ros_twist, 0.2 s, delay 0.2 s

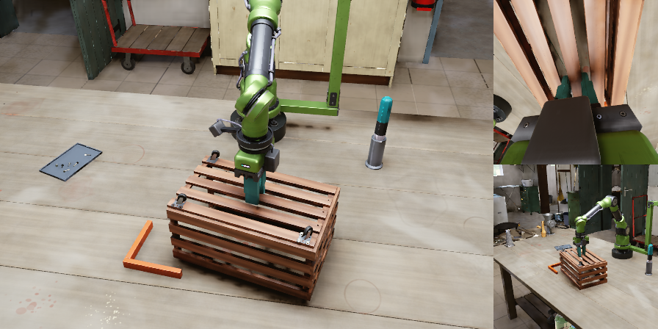R 473 63 159, -1 0 -100, 98 -21 -1, 23. Camera 1207 175 805, -78 -14 -61, -16 99 -1

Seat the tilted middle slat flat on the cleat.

twist: {linear: {x: 0.000, y: -0.001, z: -0.003}, angular: {x: 0.00, y: 0.01, z: -0.01}}
gripper: {position: 0.038}
